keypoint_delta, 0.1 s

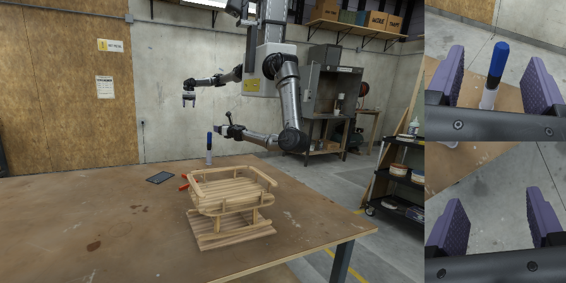R -172 118 1502, 0 91 -42, -100 0 0, 60. L 54 230 1220, -60 0 80, 80 0 60, 60. Base. Camera 519, 1 25 97, 100 -3 0

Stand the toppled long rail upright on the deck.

R500500499500501500500500500 L500500499500500500500500500 B496551513
